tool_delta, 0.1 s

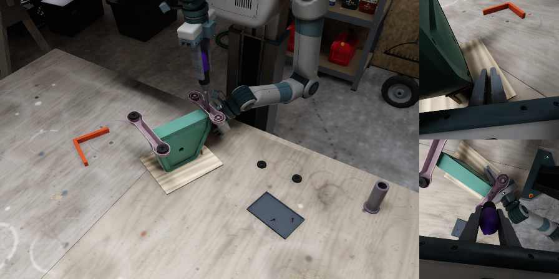R -15 636 935, 11 99 1, 47 -6 88, 33. L -86 954 966, -79 56 -24, -29 0 96, 8. Base. Camera 976, 0 70 72, 100 0 0

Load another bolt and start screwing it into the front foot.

R496494499496504452468 L478501512499493500501 B500500500
